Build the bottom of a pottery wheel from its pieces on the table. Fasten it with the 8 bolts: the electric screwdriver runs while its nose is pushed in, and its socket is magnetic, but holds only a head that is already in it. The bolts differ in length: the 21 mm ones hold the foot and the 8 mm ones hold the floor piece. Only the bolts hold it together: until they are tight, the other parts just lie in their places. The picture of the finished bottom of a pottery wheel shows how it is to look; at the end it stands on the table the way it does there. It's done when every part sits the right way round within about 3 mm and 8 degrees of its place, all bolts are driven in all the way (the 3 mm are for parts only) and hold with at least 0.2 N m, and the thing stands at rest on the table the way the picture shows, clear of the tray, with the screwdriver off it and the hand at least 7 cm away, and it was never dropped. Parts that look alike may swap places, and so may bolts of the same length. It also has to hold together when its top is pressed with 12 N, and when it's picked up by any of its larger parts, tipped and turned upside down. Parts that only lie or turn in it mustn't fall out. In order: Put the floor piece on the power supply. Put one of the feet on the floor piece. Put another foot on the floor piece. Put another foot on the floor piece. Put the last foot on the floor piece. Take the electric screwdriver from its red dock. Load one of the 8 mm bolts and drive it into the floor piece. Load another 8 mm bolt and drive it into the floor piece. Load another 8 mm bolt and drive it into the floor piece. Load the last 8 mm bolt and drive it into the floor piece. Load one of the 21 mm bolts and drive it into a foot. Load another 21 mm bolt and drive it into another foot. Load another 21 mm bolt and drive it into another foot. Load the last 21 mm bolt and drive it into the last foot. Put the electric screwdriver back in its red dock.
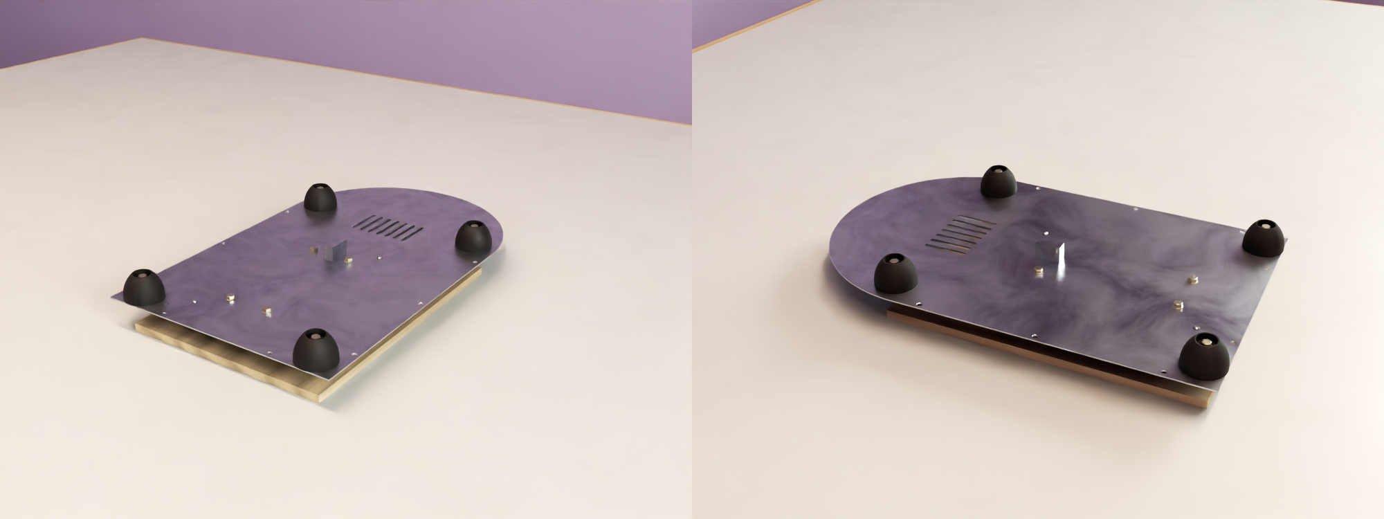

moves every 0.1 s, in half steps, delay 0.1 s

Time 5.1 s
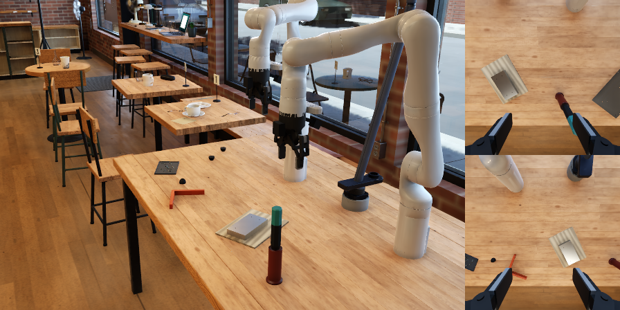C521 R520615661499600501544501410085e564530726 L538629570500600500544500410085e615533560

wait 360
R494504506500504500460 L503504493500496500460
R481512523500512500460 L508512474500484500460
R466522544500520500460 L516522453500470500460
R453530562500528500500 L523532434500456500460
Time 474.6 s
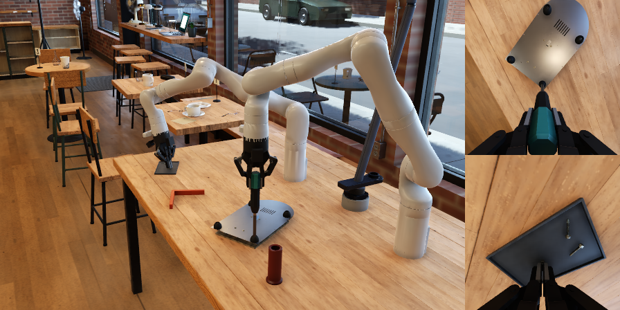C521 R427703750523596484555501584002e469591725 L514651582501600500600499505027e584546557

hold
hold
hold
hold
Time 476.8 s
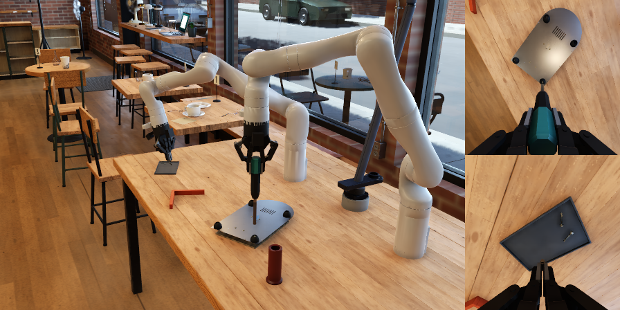C521 R427693749523596484555501584002e471586725 L514638582501600501600499505027e588544558

hold
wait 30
R502498499 L498494501
R504482495496490500500 L499468503500506500500
R506464487488480500500 L498440508500512500500
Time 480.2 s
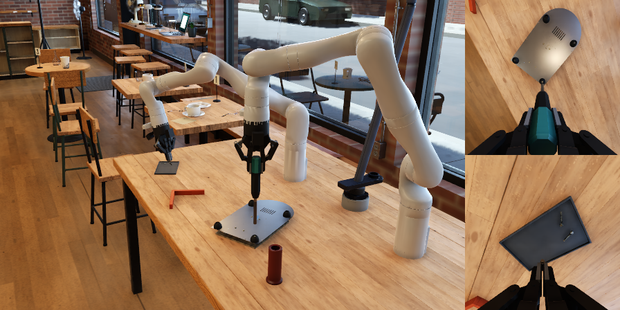C521 R427693749523596484554501584002e471586725 L514637582501600501600499504027e588544558

R517460466481468500500 L495426534500516500500
R534470441475460501500 L491436562500520500500
R545484428472456501500 L488454587500522500500
R547486427472456503500e517472490 L487470597498520501500
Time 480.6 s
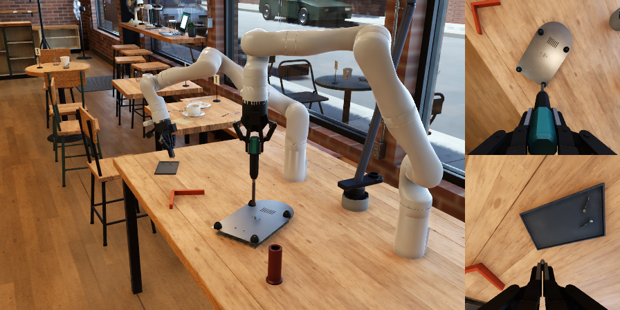C521 R432686740527593476532515594002e474581726 L513623591500600501600500491027e587543562

R547494424470456504500 L486478603499520498500
R547494420468456505500 L487476602500520500500
R548494421468456505500 L488478594500520500500
R546496422467458508500 L488482587501518502500
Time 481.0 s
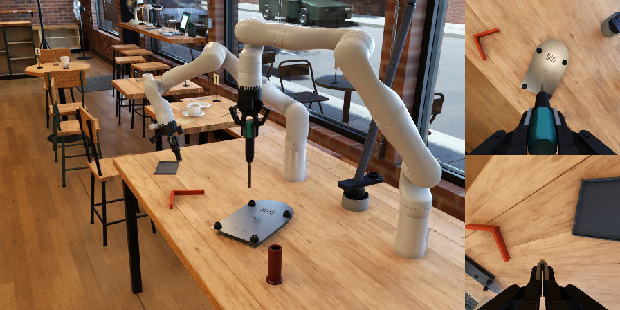C521 R442684724533588466499536593002e478575724 L510618612501600500597499477027e578548572

R546496425469460510500 L489486575501514502500
R546494425467460511500 L490490560500512500500
R547494424465460512500e511486498 L493500542500510500500
R545494423465462512500 L497512525500506500500
